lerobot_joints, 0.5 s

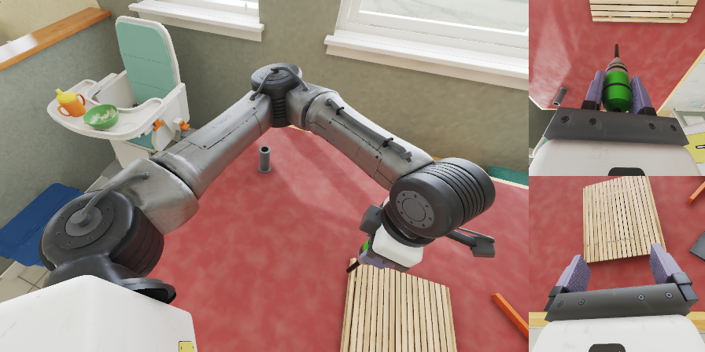R joints 41 76 -75 141 25 -25 -141, 365 -197 156, 53 66 -53, 78 -63 0, 94. L joints 89 38 -78 122 95 -100 36, 416 124 296, 0 0 -100, -75 -66 0, 37. Torso joints 393. Base. Head 69 54. Camera 186 68 693, 21 55 -81, 94 -35 0
{"right_j1.pos": 40.9, "right_j2.pos": 76.2, "right_j3.pos": -74.6, "right_j4.pos": 141.3, "right_j5.pos": 24.6, "right_j6.pos": -25.4, "right_j7.pos": -141.2, "right_grip.pos": 100, "left_j1.pos": 88.8, "left_j2.pos": 37.8, "left_j3.pos": -78.2, "left_j4.pos": 122.0, "left_j5.pos": 95.0, "left_j6.pos": -99.9, "left_j7.pos": 35.6, "left_grip.pos": 40, "t1.pos": 393.1, "forward.pos": 0.0, "left.pos": 0.0, "turn_left.pos": 0.0, "pan.pos": 69.5, "tilt.pos": 54.1}

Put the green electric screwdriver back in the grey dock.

{"right_j1.pos": 41.0, "right_j2.pos": 76.1, "right_j3.pos": -74.6, "right_j4.pos": 141.3, "right_j5.pos": 24.6, "right_j6.pos": -25.5, "right_j7.pos": -141.1, "right_grip.pos": 100, "left_j1.pos": 87.7, "left_j2.pos": 55.1, "left_j3.pos": -74.6, "left_j4.pos": 120.9, "left_j5.pos": 95.8, "left_j6.pos": -102.3, "left_j7.pos": 11.4, "left_grip.pos": 30, "t1.pos": 392.9, "forward.pos": 0.1, "left.pos": 0.2, "turn_left.pos": 0.0, "pan.pos": 69.4, "tilt.pos": 54.1}
